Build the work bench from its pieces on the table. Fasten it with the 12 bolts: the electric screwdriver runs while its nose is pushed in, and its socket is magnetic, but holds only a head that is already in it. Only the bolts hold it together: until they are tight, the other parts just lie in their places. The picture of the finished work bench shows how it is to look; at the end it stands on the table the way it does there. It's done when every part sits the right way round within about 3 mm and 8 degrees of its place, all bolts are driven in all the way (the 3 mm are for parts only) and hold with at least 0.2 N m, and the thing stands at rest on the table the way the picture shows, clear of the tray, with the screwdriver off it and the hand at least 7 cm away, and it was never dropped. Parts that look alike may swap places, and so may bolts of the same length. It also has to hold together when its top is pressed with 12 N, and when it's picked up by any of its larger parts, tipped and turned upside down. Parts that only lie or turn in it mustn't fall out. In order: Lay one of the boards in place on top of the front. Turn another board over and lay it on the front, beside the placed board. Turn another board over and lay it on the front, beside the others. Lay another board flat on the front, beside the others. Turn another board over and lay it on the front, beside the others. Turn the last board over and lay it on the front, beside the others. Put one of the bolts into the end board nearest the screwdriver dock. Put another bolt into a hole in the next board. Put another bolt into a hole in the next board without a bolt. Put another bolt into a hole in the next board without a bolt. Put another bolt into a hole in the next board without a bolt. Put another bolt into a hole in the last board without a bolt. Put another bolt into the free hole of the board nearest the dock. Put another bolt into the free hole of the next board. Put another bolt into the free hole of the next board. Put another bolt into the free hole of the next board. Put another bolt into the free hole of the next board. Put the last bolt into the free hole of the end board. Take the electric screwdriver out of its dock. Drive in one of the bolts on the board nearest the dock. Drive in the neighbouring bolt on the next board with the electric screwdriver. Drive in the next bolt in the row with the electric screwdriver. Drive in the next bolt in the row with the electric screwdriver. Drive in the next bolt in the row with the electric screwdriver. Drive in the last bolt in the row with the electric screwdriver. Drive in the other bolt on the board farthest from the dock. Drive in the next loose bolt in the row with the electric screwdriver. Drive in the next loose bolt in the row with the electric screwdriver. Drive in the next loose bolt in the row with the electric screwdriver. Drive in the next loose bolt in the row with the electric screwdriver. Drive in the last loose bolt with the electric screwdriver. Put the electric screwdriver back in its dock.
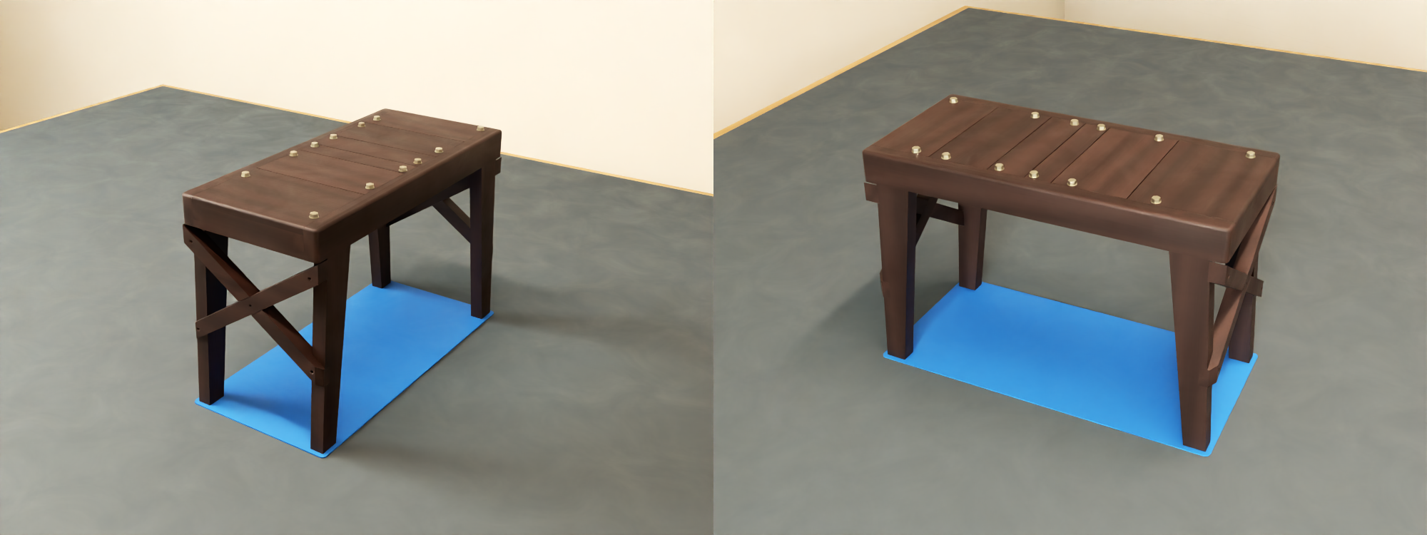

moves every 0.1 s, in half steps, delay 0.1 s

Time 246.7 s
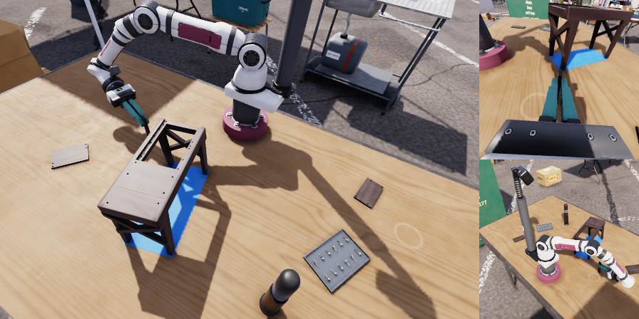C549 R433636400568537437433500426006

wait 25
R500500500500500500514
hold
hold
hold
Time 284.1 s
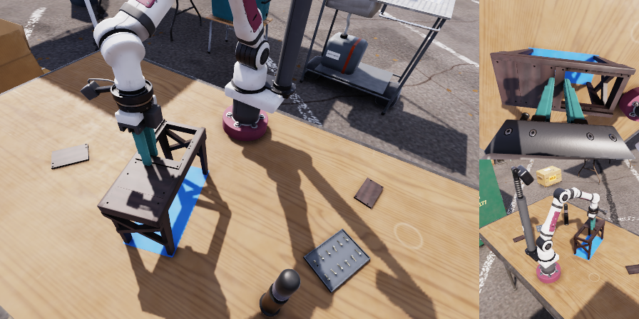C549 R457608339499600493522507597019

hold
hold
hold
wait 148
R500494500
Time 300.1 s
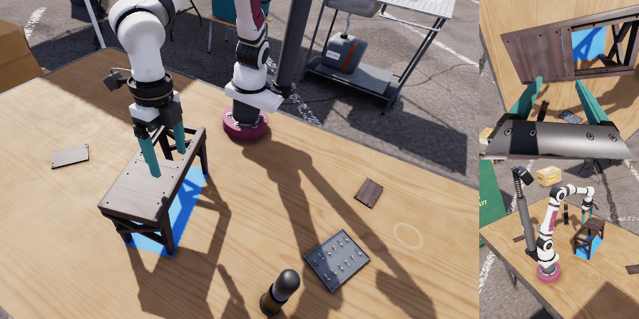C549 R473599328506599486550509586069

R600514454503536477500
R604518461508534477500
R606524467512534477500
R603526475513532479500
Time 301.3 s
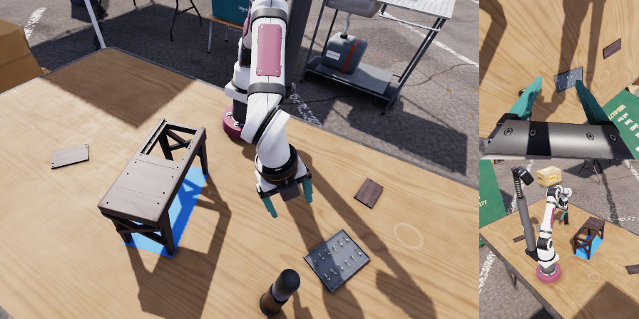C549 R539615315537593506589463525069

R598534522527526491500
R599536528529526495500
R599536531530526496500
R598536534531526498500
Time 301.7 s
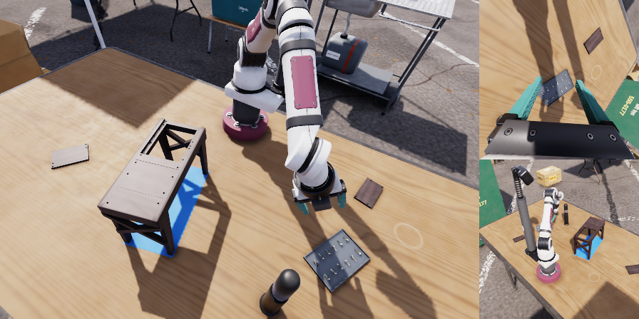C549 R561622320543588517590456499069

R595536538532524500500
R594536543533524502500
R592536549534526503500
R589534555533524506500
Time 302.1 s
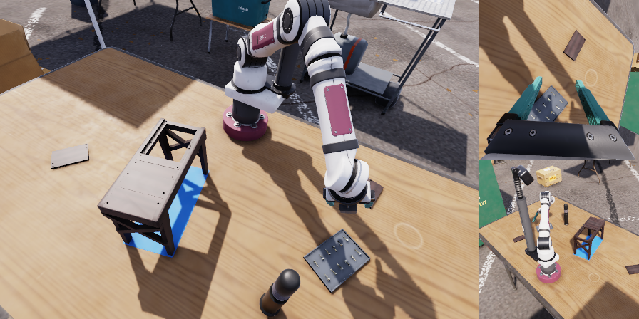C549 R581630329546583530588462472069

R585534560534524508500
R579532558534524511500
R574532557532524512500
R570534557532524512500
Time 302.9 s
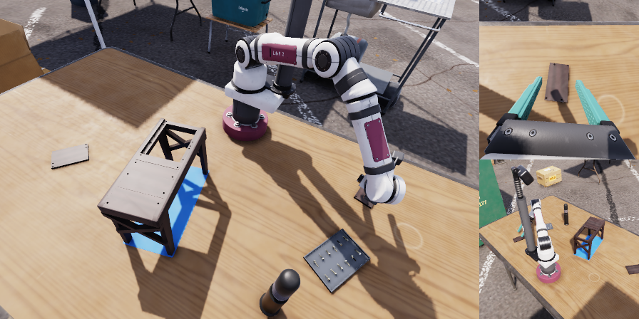C549 R612644352546572551576498435069

R503520505
R500510500
hold
R500502500
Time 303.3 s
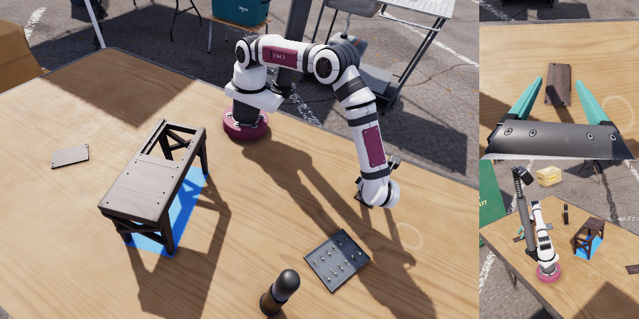C549 R612648352547572552575499434069

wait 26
R500502500
R500506500
R501512502
R501516502503500501500
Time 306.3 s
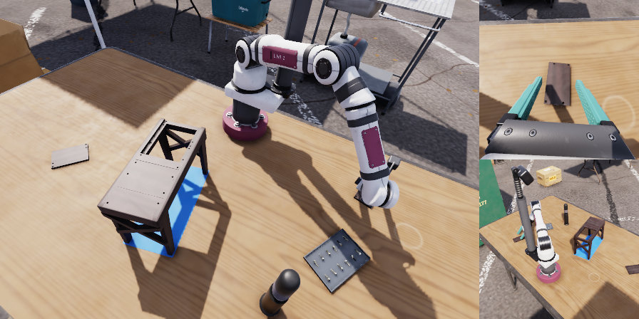C549 R612649352547572552575499434069

R499516503
R499514503
R501512502
R502508499
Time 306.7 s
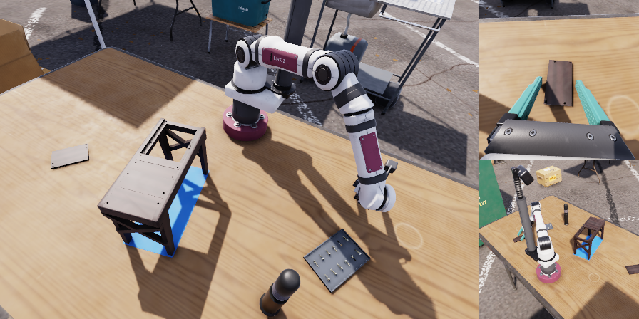C549 R612652353546571553575500434069

hold
hold
R500500500500500500493
hold
hold
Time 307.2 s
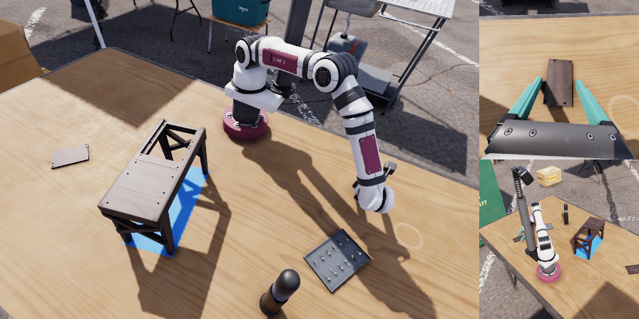C549 R612653353546571553575500434069

R500500500500500500493
hold
R500500500500500500493
hold
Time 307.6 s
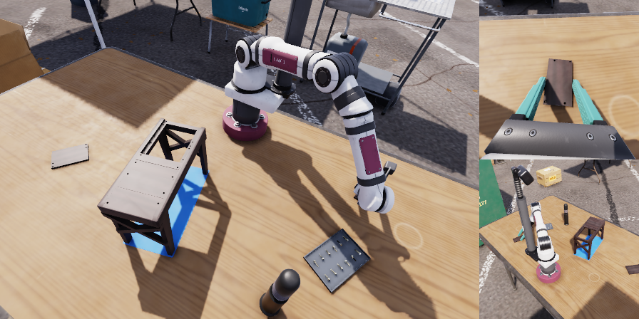C549 R612653353546571553575500434056

hold
hold
R500500500500500500493
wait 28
R500496500
R498488501498500501500
R488474495497500511500
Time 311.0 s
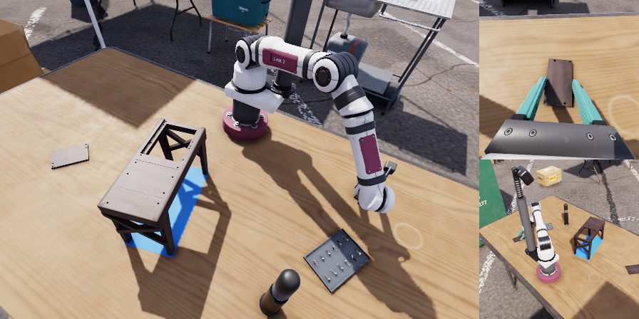C549 R612652353546571553575500434054

R477458488495500524500
R463450480491504537500
R449450476488508548500
R439454475484512557500
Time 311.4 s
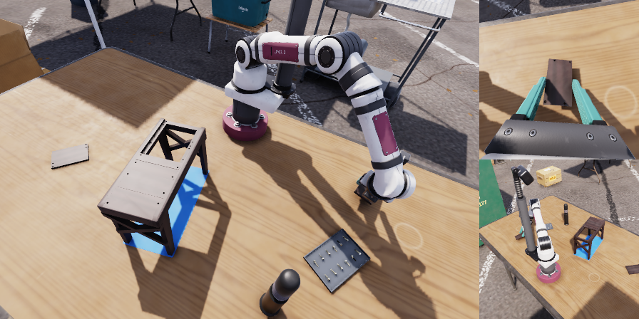C549 R606643350532582547572512431054

R437460474480514562500
R438466476477516560500
R440472479475518556500
R439478482470520556500
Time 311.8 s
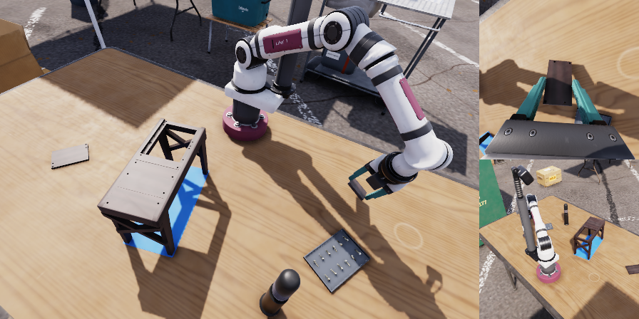C549 R591634344494595530551528419054

R439482486467520558500
R442486487465518555500
R444492491463516551500
R445502492461512552500
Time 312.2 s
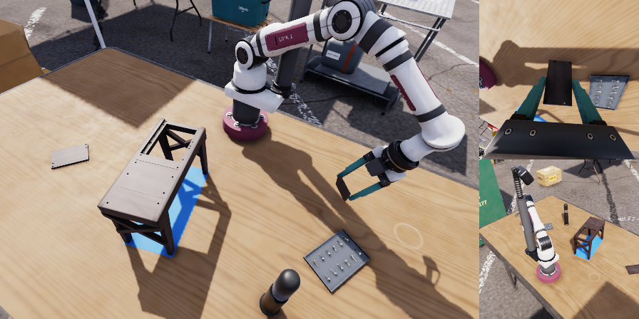C549 R580632342464592511531523408054

R448510493458510552500
R459518496462506542500
R468524497472502532500
R482524497484500521500
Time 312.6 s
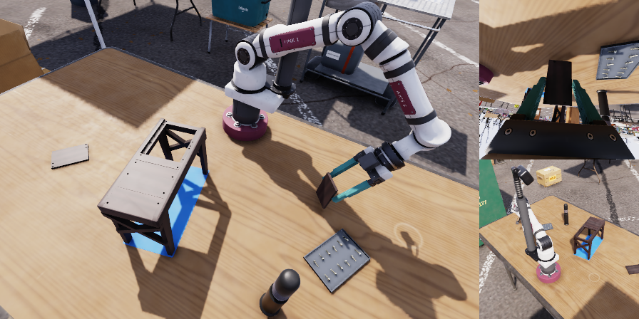C549 R570635341435576491519505402054

R491524501492500509500
R497520499
R500512500
R500506500500500500500
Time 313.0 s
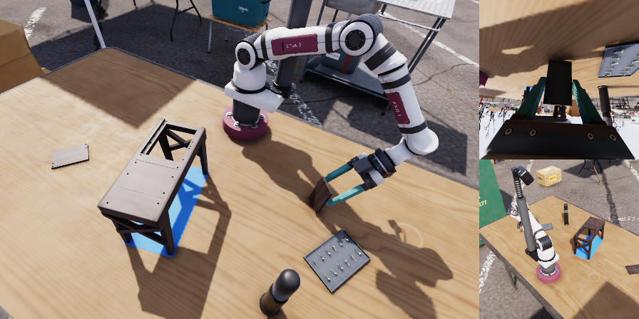C549 R568639340430570487519501402054

hold
hold
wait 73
R500500500501498495500
R500502500503498489500
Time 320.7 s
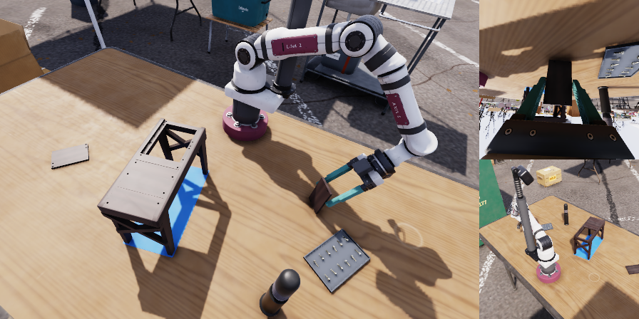C549 R568640340430571487519501402054

R498504501501500490500
R498506501
R500506500502500499500
R500504500
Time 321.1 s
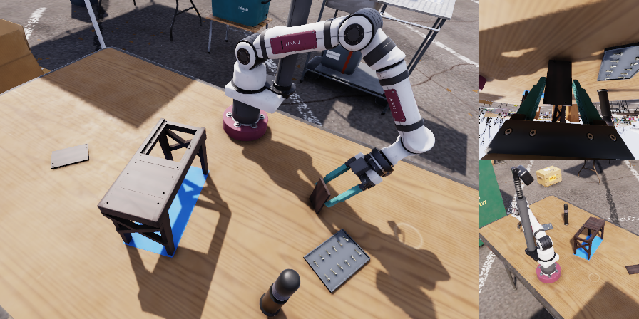C549 R568641340435574487520500402054

R500500500
hold
hold
hold
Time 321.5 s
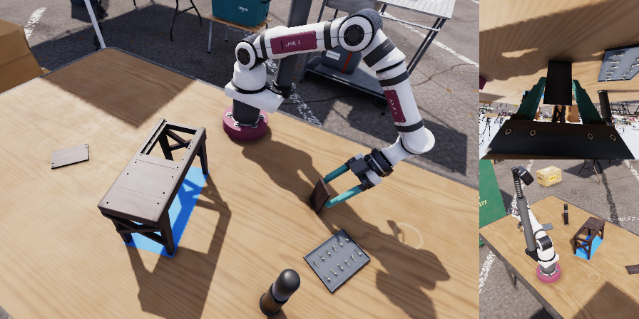C549 R568641340435575487520501402054

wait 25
R500500500500500500516
hold
hold
hold
hold
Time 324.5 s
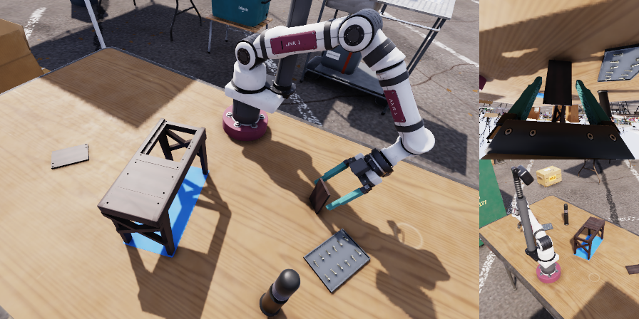C549 R568641340435575487520501402070

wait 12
R504496500
R510490501
R516480504
R521472504
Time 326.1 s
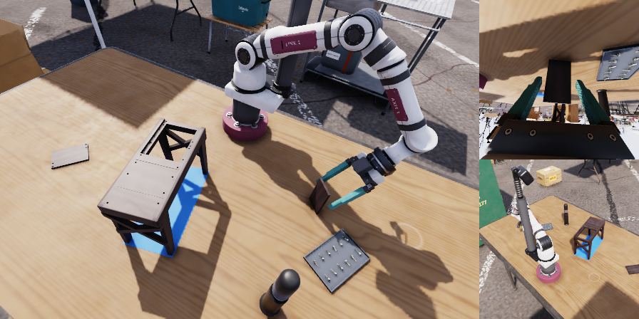C549 R570638341435575487520501402070

R519462505506502494500
R513452506515504487500
R504446500525504479500
R493444495531504470500
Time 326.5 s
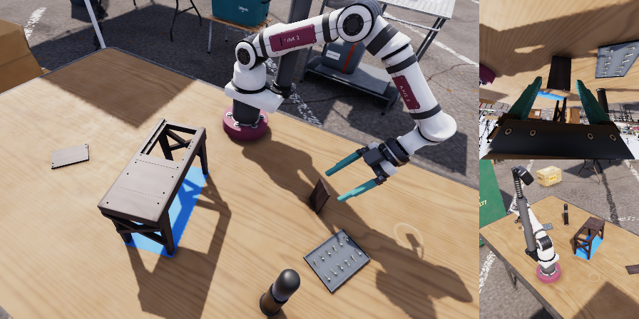C549 R573630342440580494519507402070

R485448495538504462500
R482452497544504456500
R480460498543500450500
R480470498539498448500
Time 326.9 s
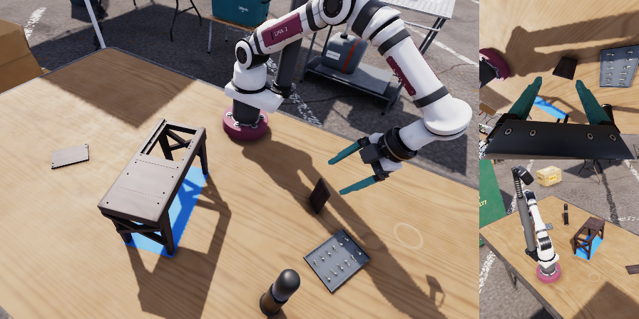C549 R569618341472593524525531408070

R482478497534496446500
R484482496531498445500
R484488496527498443500
R484494496522500439500
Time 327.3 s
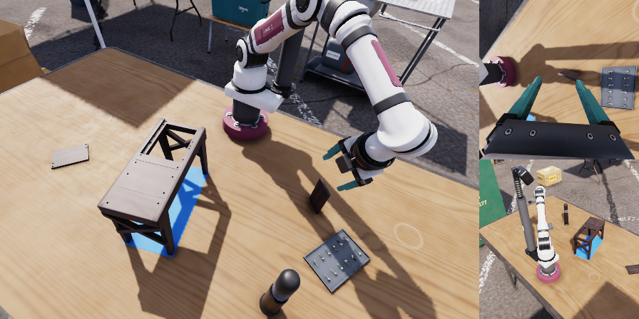C549 R566614340505590544539538416070

R481500495519502436500
R479506496516506435500
R482512497513510437500
R484516496512514440500
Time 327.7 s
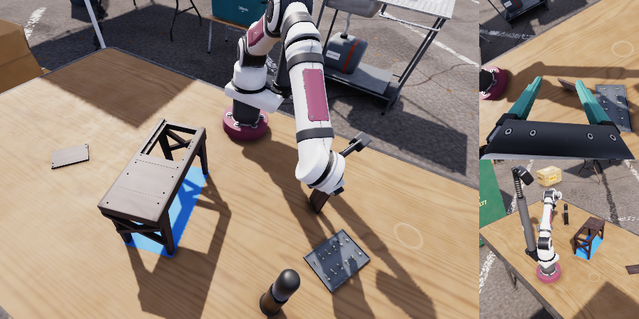C549 R562614339547570554553526419070

R485522497508518442500
R485526497507522443500
R486534499507528448500
R486542499506530450500
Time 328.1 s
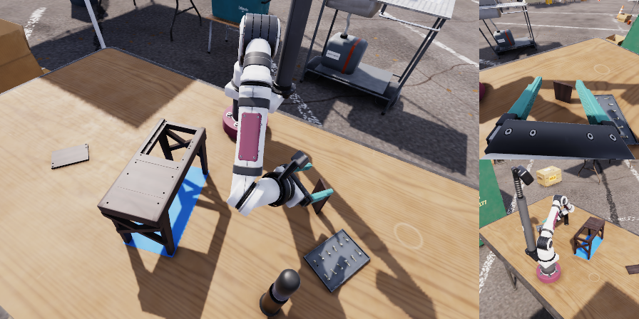C549 R558619338579538547548508413070

R487550501506532458500
R491558501503532466500
R498558501503528473500
R504552502502522480500
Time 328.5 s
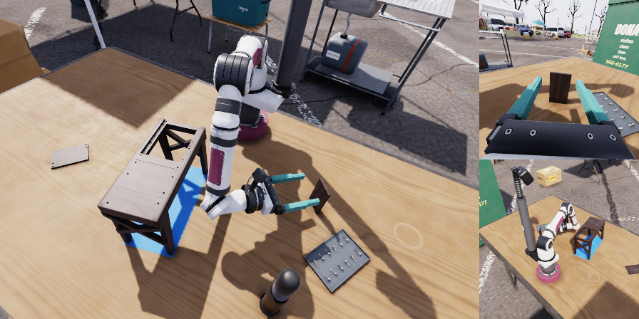C549 R556631338596509527527500404070

R512534505503514489500
R516518504
R518506503500502500500
R515502503
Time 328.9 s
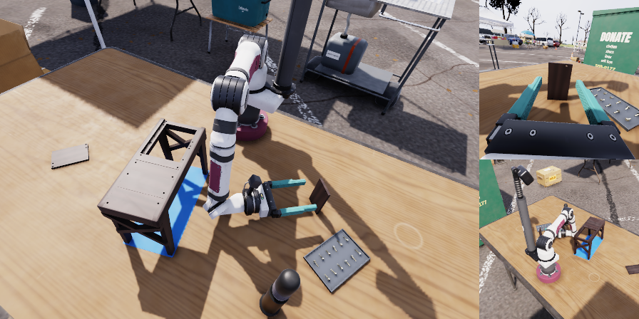C549 R559637339598501519519500402070

hold
hold
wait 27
R503500501
R505500501
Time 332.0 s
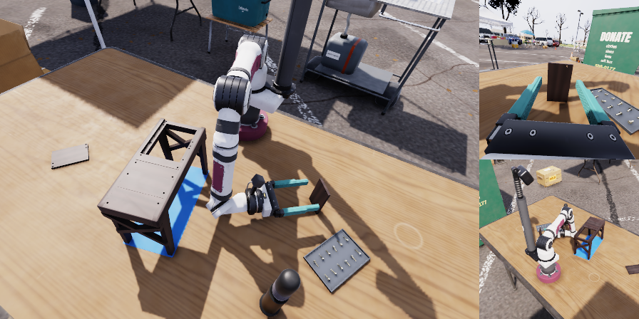C549 R560637339598501518518499402070

R511500503500498500500
R515500503500496500500
R517500502
R514500501
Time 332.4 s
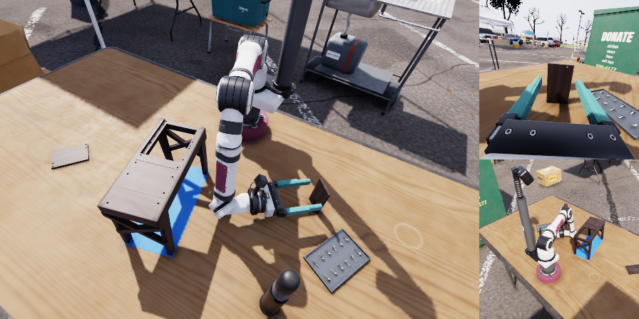C549 R563637340598501520520499402070

R513500502
R510498501
R507498500
R505500501
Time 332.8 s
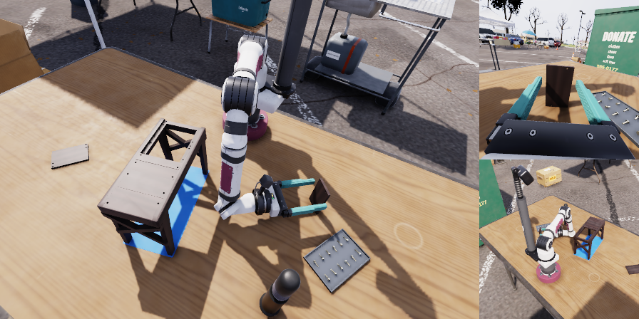C549 R565637340598501520520499402070

R504500502
hold
hold
R500500500500500500493
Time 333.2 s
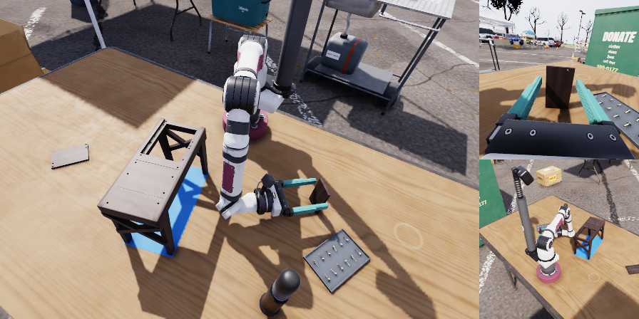C549 R566637340598501520520499402070

hold
hold
R500500500500500500493
hold
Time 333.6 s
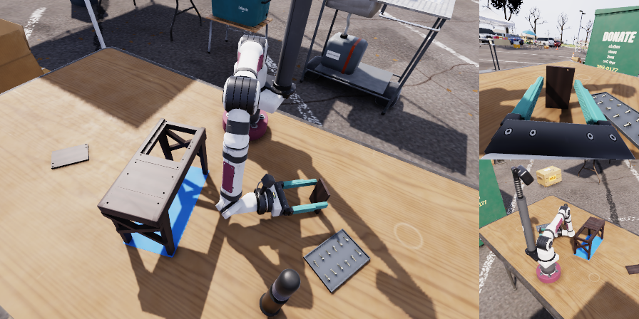C549 R566637340598501520520499402056

R500500500500500500493
hold
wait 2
R499500498500500500493
hold
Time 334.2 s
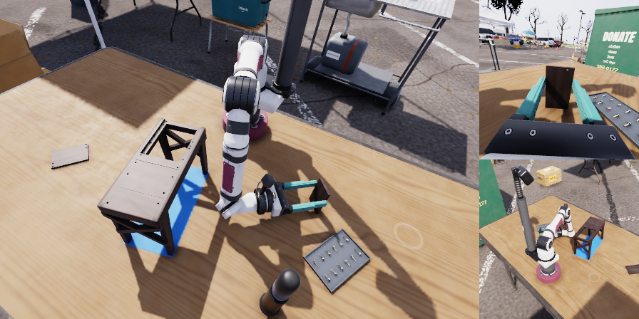C549 R566637340598501520520500402054

R500500500
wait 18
R500494500
R497484499498498501500
R487466494495496507500
